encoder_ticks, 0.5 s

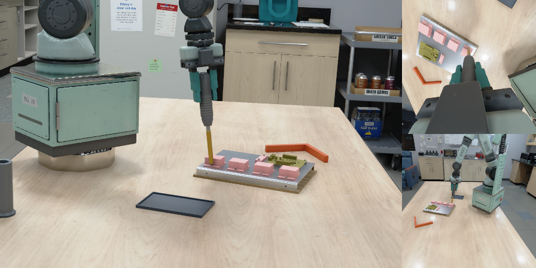R joints -48 21 -8 138 6 14 60, 270 191 200, 13 7 -99, -42 -90 -11, 31. Camera 1439 -890 502, -71 66 -24, 67 74 4
1502,2286,1952,3615,2111,2202,2732,31

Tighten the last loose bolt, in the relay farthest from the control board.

1468,2275,1927,3645,2098,2159,2755,0
